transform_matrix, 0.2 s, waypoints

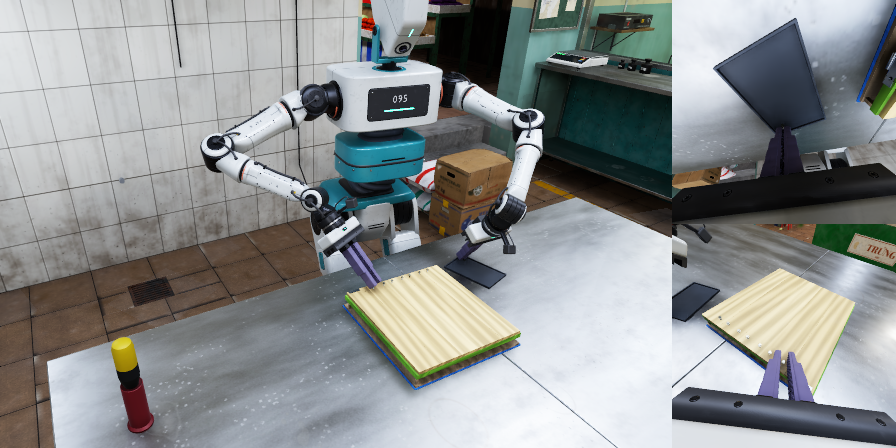R 478 -230 825, 60 39 -70, 55 -83 0, 12. L 394 112 780, -55 -4 -83, 8 -100 0, 2. Base. Camera 1407 -735 1555, -81 35 -47, 39 92 2
right matrix: 0.583 0.552 0.596 0.478 0.388 -0.834 0.392 -0.230 0.714 0.003 -0.700 0.825; gripper: 0.012
left matrix: 0.832 0.078 -0.550 0.394 0.066 -0.997 -0.043 0.112 -0.552 -0.001 -0.834 0.780; gripper: 0.002
base: 0.000 0.000 0.000

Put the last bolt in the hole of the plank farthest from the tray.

right matrix: 0.581 0.560 0.591 0.480 0.394 -0.829 0.398 -0.225 0.712 0.002 -0.702 0.845
left matrix: 0.835 0.079 -0.544 0.394 0.066 -0.997 -0.044 0.112 -0.546 0.000 -0.838 0.790; gripper: 0.004
base: 0.000 0.000 -0.001
